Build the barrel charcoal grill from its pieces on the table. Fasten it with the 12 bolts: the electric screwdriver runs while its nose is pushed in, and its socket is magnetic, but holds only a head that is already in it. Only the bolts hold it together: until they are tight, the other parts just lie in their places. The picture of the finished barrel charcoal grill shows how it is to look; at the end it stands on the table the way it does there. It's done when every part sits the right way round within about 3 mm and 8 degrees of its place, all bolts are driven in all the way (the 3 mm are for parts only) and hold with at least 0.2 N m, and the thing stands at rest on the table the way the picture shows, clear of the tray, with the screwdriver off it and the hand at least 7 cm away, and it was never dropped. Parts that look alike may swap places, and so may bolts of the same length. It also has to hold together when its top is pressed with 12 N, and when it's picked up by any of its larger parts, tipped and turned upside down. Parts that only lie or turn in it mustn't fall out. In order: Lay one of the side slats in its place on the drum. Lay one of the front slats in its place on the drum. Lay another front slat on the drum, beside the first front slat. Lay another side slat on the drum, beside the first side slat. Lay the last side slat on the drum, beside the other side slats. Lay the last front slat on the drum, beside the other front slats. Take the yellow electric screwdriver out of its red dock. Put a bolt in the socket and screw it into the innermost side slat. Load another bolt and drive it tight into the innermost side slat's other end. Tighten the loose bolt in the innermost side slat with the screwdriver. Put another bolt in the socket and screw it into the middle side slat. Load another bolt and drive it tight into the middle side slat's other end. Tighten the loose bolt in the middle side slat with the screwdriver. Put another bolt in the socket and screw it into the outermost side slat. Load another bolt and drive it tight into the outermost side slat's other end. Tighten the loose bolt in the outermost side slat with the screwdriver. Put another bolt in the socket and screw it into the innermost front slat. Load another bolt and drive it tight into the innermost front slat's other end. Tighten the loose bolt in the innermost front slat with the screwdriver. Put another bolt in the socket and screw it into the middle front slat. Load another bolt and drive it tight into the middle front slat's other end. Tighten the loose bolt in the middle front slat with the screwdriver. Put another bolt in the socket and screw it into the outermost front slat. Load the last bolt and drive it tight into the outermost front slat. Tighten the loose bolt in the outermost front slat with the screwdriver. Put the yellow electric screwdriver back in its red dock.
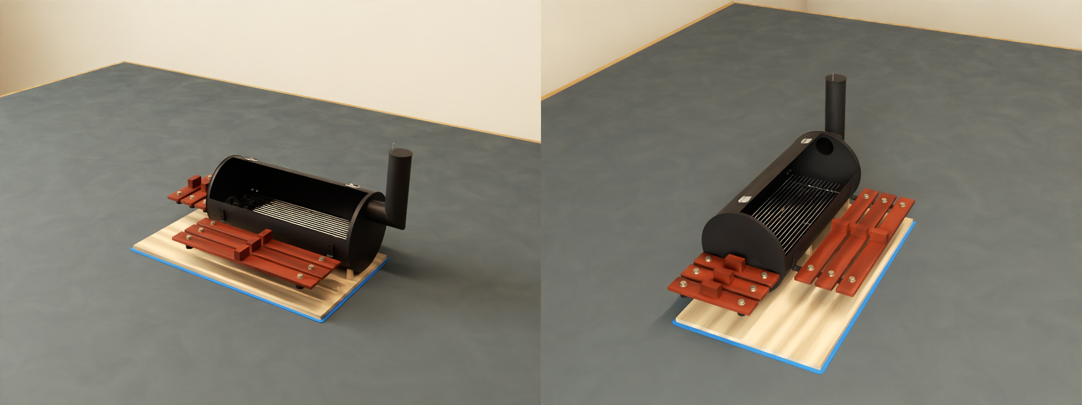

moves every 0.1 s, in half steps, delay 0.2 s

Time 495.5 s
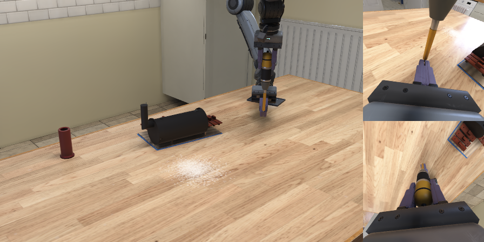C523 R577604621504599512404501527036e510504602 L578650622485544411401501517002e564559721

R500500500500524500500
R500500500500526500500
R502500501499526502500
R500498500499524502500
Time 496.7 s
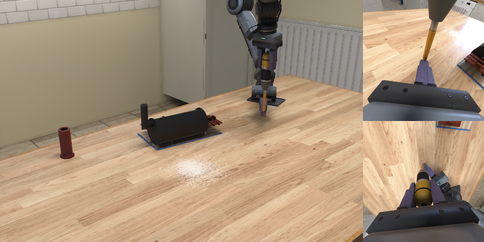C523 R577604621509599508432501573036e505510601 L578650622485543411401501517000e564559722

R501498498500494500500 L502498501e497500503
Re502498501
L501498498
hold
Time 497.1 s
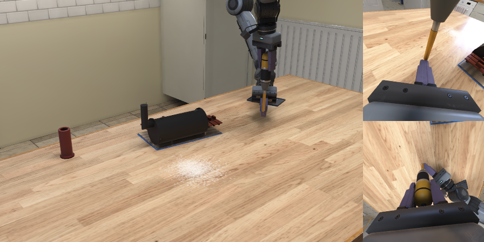C523 R577604621510599507436501577036e505509601 L578650622485544411401500517000e564559722

hold
hold
hold
hold
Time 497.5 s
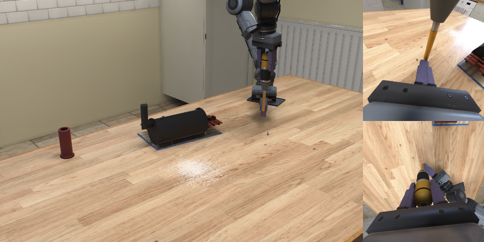C523 R577604621510599507436501577036e505510601 L578650622485544411401501517000e564559722

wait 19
L500500500500500500514
L500500500500500500509
hold
hold
hold
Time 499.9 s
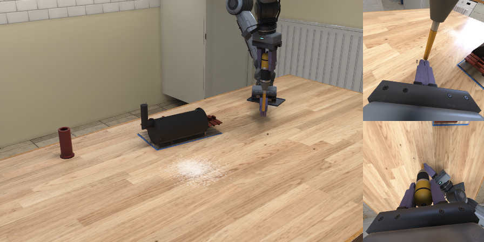C523 R577604621510599507436501577036e505510601 L578650622485544411401501517008e564559722

hold
R497486501 L502502512
R493462502501500498500 L508504535
R475452503504500495500 L514508557500506489500
R441464507510500491500 L518510569502514473500
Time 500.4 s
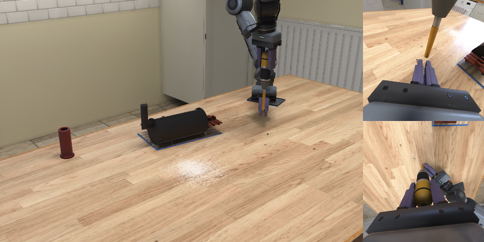C523 R577601621511599508436501577036e504509599 L578650625485543411401501517008e563560725

R414482511513500488500 L517508567502522462500
R402498513514500486500 L513506550500526457500
R404506514511500487500 L514502536499530452500
R402506513507500492500e387502481 L514500529501530453500
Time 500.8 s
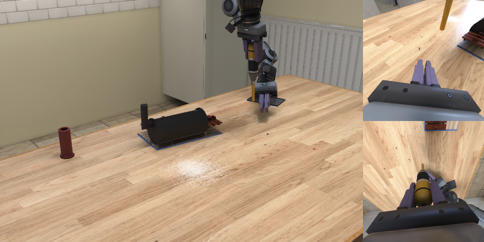C523 R560596623519597516436500577036e481510590 L582652639484549414409526532008e561562737

R402502515506500496500 L512502529500530455500
R400500514503500499500 L511502526500532455500
R399498512499500504500 L510500523500534455500
R397494511495500507500 L510500523500534457500
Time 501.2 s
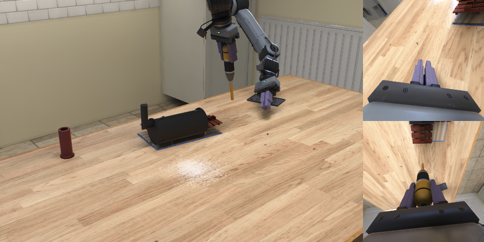C523 R538597626523595519436500577036e458510587 L585652645482556419434554552008e564562745

R399492510492500510500 L510498523500536457500
R398494509489500513500 L509498525502536458500
R406506508488500515500e460486504 L509500525501538460500
R422526506490500513500 L508500524499538459500
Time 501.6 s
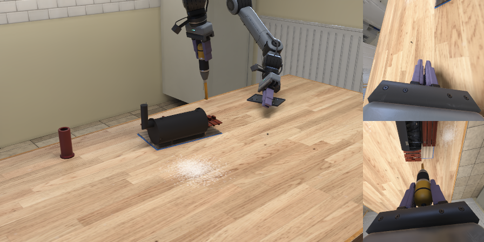C523 R515596628517598513436501577036e442507588 L587652651481563425471570565008e568561752

R447536503494500509500 L513498522498538461500
R473534502 L510496523499540463500
R494524500499500502500 L510494523498542463500
R501512496 L512498524498542463500
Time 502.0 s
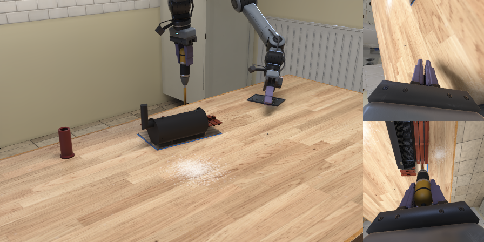C523 R503604629510599508436500577036e437508589 L590651656478569431519572567008e575559758

R500506500 L511498526499542463500e541484521
L509496525499542465500
L509496525498544467500
L509496525498546467500
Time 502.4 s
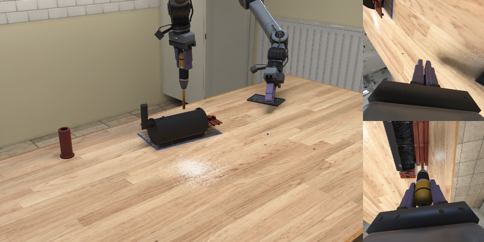C523 R503605629510599508436500577036e438509590 L592650661477574437554563556008e583555762

L511496526498546467500
L511498526497546469500
L511496526496546471500
L511494528496546473500
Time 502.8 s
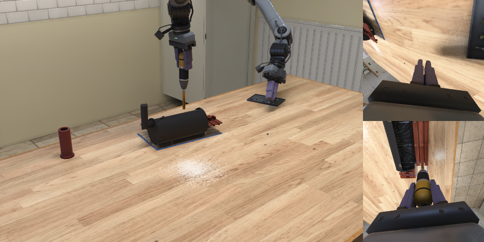C523 R503605629510599508436500577036e438509590 L594649667476580445586544526008e591551765

L510496530498548473500
L510496530498550473500
L510496530497550475500
L512496530497550475500
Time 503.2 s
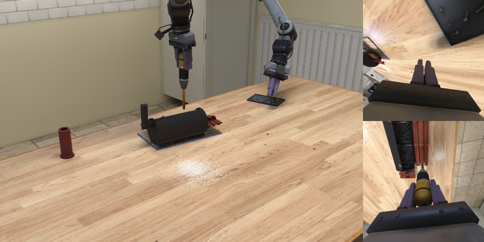C523 R503605629510599508436500577036e438509590 L596648674474584453596525490008e598547767

L512498530496550477500
L513502533495550479500
L512512535495548481500
L513528537496544483500
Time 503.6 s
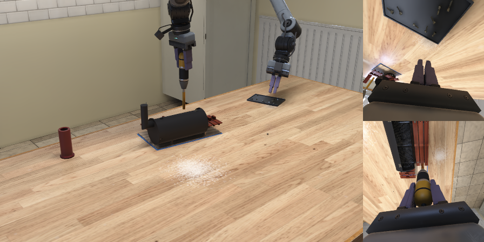C523 R503605629510599508436500577036e438509590 L598648681472588461588507453008e605542767

L509538532496534488500
L504538517498516493500
L502530505
L501518498500500500500
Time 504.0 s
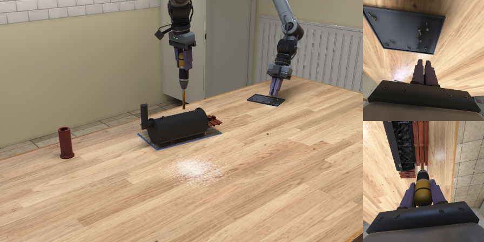C523 R503605629510599508436500577036e438509590 L599656687472589465577500437008e606542765

L503510499
L500504500
hold
hold
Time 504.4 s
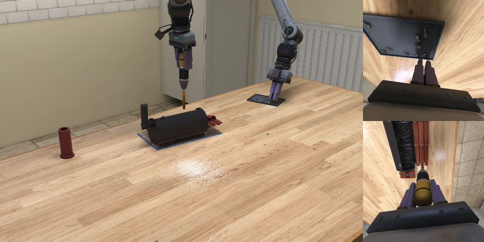C523 R503605629510599508436500577036e438509590 L600658687471589465577499437008e605543763

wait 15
R501500498
R497508497
R494518493
R496518494
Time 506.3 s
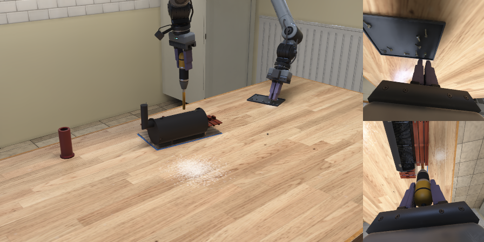C523 R503606629510599508436500577036e437509590 L600658687472589465577500437008e605543763

R499514497
R500510500
R500506500
R500502500
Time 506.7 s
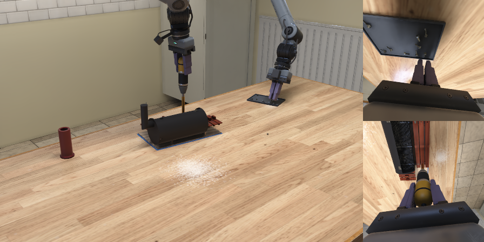C523 R502610628510599508436500577036e437510590 L600658687472589465577500437008e605543763

R500500500
hold
hold
hold
hold
